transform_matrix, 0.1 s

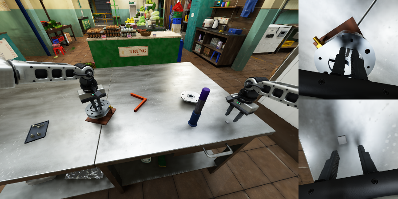R 520 -455 33, -1 1 -100, 94 35 0, 39. L 537 275 80, -2 1 -100, -53 85 2, 13. Base. Head 0 40. Camera 125 0 487, 77 0 -64, 0 -100 0
right matrix: -0.346 0.938 -0.006 0.520 0.938 0.346 0.010 -0.455 0.011 -0.002 -1.000 0.033; gripper: 0.039
left matrix: -0.846 -0.532 -0.023 0.537 -0.532 0.847 0.007 0.275 0.015 0.018 -1.000 0.080; gripper: 0.013
base: 0.000 0.000 0.000
head: 0.002 0.699

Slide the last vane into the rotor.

right matrix: -0.346 0.938 -0.006 0.520 0.938 0.346 0.010 -0.455 0.012 -0.002 -1.000 0.033
left matrix: -0.846 -0.532 -0.023 0.537 -0.533 0.846 0.007 0.275 0.016 0.018 -1.000 0.082; gripper: 0.020
